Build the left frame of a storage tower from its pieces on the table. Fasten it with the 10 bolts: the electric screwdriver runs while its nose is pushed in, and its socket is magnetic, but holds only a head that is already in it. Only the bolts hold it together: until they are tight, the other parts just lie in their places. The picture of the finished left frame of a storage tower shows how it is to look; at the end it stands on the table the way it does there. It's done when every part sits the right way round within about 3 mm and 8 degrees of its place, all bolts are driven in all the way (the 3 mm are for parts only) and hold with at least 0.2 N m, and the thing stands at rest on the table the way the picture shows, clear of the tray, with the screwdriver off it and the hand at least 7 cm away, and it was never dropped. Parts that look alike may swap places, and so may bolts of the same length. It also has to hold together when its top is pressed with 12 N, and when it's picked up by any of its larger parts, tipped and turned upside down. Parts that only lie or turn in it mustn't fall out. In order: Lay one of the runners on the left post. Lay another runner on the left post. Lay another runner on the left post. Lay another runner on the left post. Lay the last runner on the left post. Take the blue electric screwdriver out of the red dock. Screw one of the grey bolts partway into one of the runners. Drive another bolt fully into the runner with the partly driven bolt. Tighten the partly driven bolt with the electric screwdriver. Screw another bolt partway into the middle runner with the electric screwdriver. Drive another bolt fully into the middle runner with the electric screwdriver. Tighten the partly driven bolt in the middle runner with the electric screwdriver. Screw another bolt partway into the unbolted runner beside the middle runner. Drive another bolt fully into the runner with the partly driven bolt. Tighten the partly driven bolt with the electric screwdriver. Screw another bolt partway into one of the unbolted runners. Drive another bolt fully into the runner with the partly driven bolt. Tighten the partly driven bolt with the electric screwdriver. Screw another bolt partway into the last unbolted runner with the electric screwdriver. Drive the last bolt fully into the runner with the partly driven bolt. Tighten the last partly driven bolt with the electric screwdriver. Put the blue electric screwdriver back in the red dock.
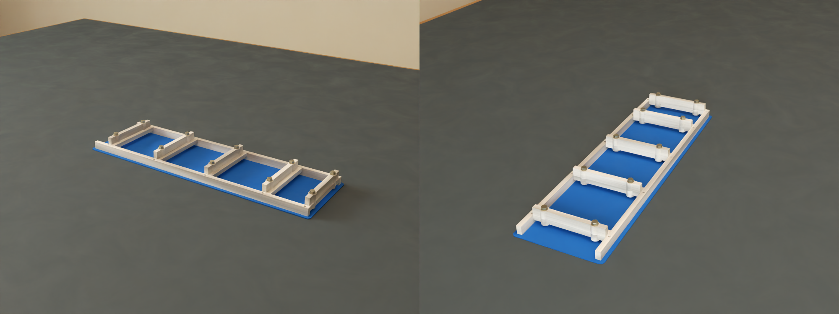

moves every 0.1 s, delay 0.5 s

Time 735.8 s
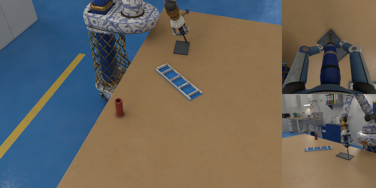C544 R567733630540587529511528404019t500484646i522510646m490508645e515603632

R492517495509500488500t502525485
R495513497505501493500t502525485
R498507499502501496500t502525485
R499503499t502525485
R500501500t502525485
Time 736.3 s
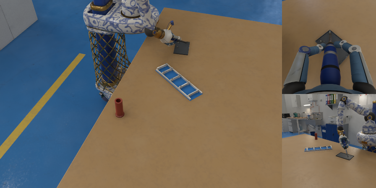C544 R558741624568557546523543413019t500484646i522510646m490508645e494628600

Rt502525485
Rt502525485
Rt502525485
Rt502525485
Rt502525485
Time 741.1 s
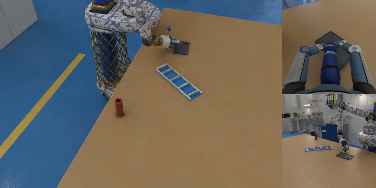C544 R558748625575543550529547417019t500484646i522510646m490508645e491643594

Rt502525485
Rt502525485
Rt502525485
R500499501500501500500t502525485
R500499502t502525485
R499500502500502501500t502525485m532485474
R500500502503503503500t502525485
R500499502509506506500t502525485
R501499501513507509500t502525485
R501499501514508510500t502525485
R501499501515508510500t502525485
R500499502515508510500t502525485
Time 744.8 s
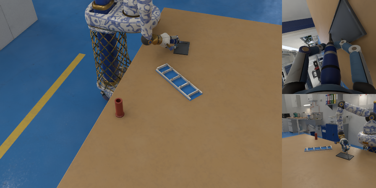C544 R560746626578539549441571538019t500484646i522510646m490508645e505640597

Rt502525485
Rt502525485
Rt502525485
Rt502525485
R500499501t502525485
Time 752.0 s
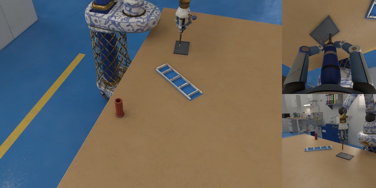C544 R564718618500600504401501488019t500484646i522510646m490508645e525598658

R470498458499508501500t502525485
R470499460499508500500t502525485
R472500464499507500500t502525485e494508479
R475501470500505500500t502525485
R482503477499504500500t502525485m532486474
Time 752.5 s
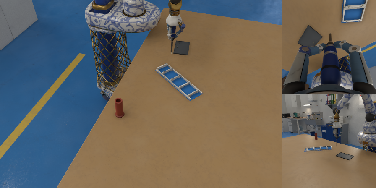C544 R548718597501600504400501502019t500484646i522510646m490508645e522599649

R488505484t502525485
R493506490t502525485
R497505494500500500500t502524485
R499503497t502524485
R499501499t502525485
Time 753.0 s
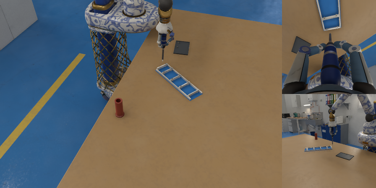C544 R534718578502600504401501514019t500484646i522510646m490508645e520603638

Rt502525485
Rt502525485
Rt502524485
Rt502524485
Rt502525485
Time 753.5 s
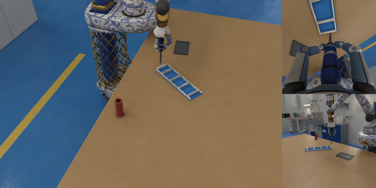C544 R531721574502600503401501516019t500484646i522510646m490508645e521605633

Rt502525485
Rt502524485
Rt502524485
Rt502524485
Rt502525485
Rt502525485
Rt502524485
Rt502524485
Rt502524485
Rt502524485
Rt502524485
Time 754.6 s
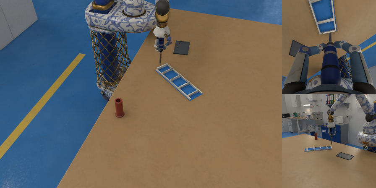C544 R531721574502600503401501515019t500484646i522510646m490508645e521605633

Rt502524485 B499498500
Rt502524485 B498494500
Rt502524485 B497491500
Rt502524485 B498491500
Rt502524485 B498494500
Rt502524485
Rt502524485
Rt502524485
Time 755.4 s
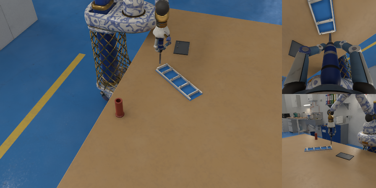C544 R530721573502600503401501515019t500484646i522510646m490508645e520605633

Rt502524485
Rt502524485
Rt502524485
Rt502524485
Rt502524485
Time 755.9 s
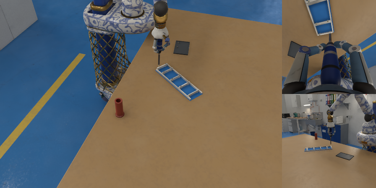C544 R528721571502600503401501515019t500484646i522510646m490508645e518605630

Rt502524485
Rt502524485
Rt502524485
Rt502524485
Rt502524485
Rt502524485
Rt502524485
Rt502524485
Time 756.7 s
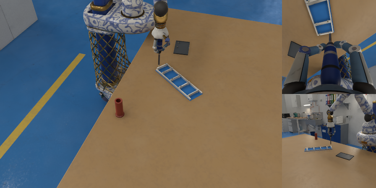C544 R528721571502600503401501515019t500484646i522510646m490508645e518605630

Rt502524485
Rt502524485
Rt502524485
Rt502524485
Rt502524485
Rt502524485
R500501500t502524485
R500503500t502524485
R500505500t502524485e500506501
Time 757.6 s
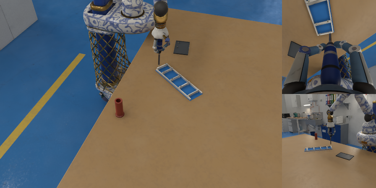C544 R528721571502600503401501515019t500484646i522510646m490508645e518605630

R500504500t502524485
Rt502524485
R500499500t502524485
Rt502524485
Rt502524485
Rt502524485
Rt502524485
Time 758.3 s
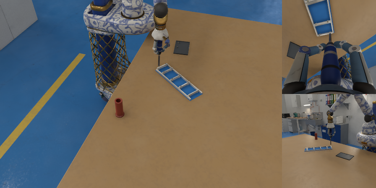C544 R528723571502600503401501516019t500484646i522510646m490508645e518607630

Rt502524485
Rt502524485
Rt502524485i460479469
Rt502524485
Rt502524485
Rt502524485m531486474
Rt502524485
R500500500t502524485
R500502500t502524485
R500503501t502524485
R500503501t502524485
Rt502524485
R500500500t502524485
R500500500t502524485
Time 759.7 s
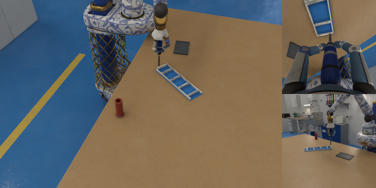C544 R528723571502600503401501515019t500484646i522510646m490508645e518607630

R501500499t502524485
R501500500t502524485
R501500501t502524485
R500500502t502524485
Rt502524485
R498500501t502524485
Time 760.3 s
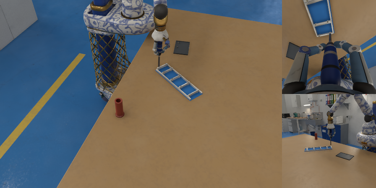C544 R529725571502600503401501515019t500484645i522510646m490508645e519608629

R498500500t502524485i460480469
R498500499t502524485
R499500498t502524485
R500500498t502524485
R501500499t502524485
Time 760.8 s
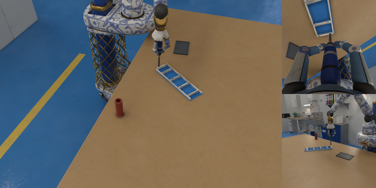C544 R529725572501600503401501516019t500484645i522510646m490508645e519608630

R502500499t502524485
R502499500t502524485
Rt502524485
R500500501t502524485
R499500501t502524485
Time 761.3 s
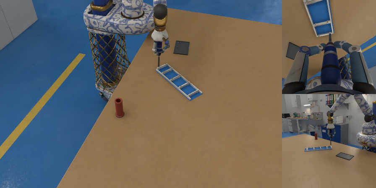C544 R528725571502600503401501515019t500484645i522510646m490508645e519608629

Rt502524485
Rt502524485
Rt502524485
Rt502524485
Rt502524485e513505506
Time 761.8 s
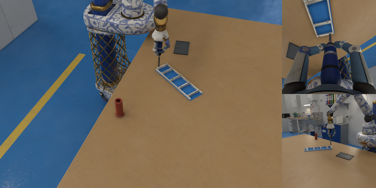C544 R529725571502600503401501516019t500484645i522510646m490508645e519608629

Rt502524485
Rt502524485
Rt502524485
Rt502524485
Rt502524485
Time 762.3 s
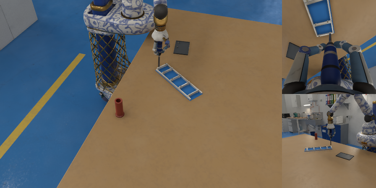C544 R528725571502600503401501516019t500484645i522510646m490508645e519608629

Rt502524486
Rt502524486
Rt502524486
Rt502524485
Rt502524485
Rt502524486
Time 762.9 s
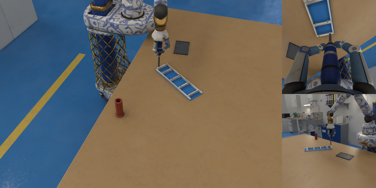C544 R529725571502600503401501515019t500484645i522510646m490508645e522609631

Rt502524486
Rt502524486
Rt502524486
Rt502524486
Rt502524486
Rt502524486
Rt502524486
Rt502524486
Rt502524486
Rt502524486
Rt502524486
Rt502524486
Rt502524486
Rt502524486i460479469
R500501500t502524486
R500504500t502524486
R500507500t502524486e500507500
Rt502524486m531487475
Rt502524486
Rt500528482i461480471m531480471
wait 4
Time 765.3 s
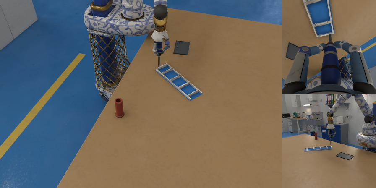C544 R528726572502600503401501515019t500484645i522510646m490508645e522611631

hold
Rm532481471
hold
hold
Ri461479471
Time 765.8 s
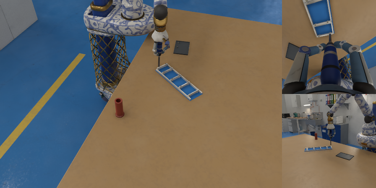C544 R528726571502600503401501515019t500484645i522510646m489507645e522611631

hold
hold
Rm532482471
hold
hold
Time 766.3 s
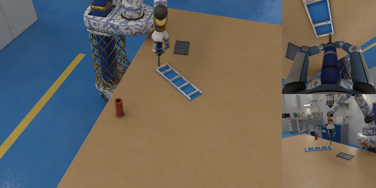C544 R528726571502600503401501515019t500484645i522510646m490507645e522611631

hold
hold
hold
hold
hold
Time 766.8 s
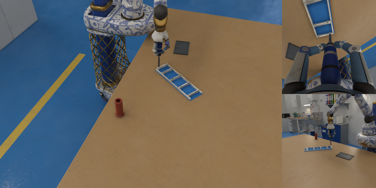C544 R528726571502600503401501515019t500484645i522510646m490508645e522611631

hold
hold
hold
hold
hold
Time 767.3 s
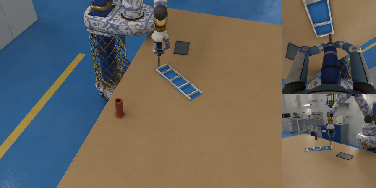C544 R528726571502600503401501515019t500484645i522510646m490508645e522611631

hold
hold
Ri462478471m533482471
hold
hold
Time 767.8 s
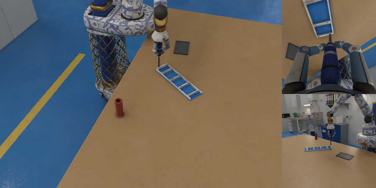C544 R528726571502600503401501515019t500484645i522510646m490508645e522611631

Ri461479471
hold
hold
hold
Rm532483471
hold
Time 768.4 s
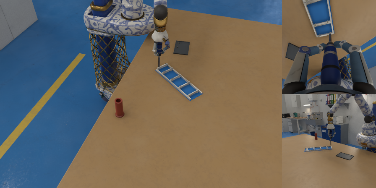C544 R528726571502600503401501516019t500484645i522510646m490508645e522611631

hold
R500503500
R500505500
R500506500
R500506500
R500506500
R500507500
Rt500527482
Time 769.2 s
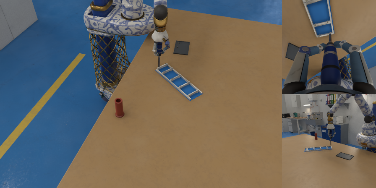C544 R528726571502600503401501515019t500484645i522510646m490508645e522611631

R500507500i461480471m531480471
R500508500
hold
hold
hold
